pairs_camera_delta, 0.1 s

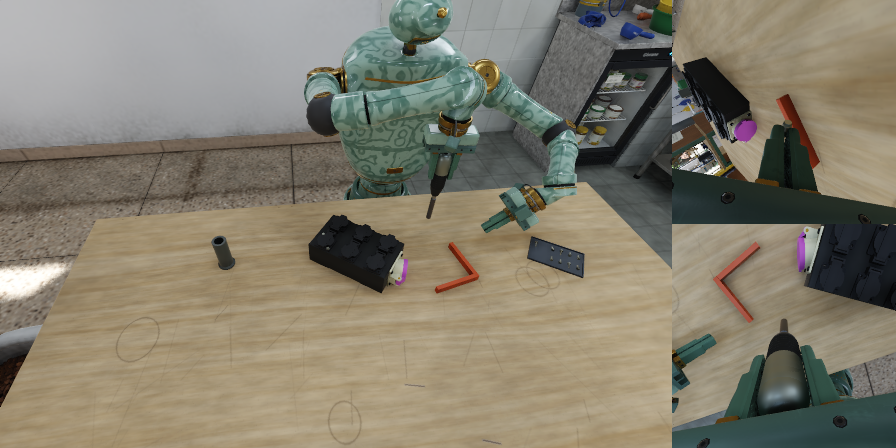R 256 -124 839, 0 70 71, -100 -4 3, 34. L 435 9 986, -77 53 36, 62 77 17, 3. Base. Camera 797, 1 -69 -72

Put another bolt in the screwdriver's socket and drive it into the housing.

R: position x=+0 y=-1 z=-1 grip=-10 | L: position x=-21 y=-2 z=-2 rotation rx=+14.4 ry=-14.0 rz=-3.0 grip=+1
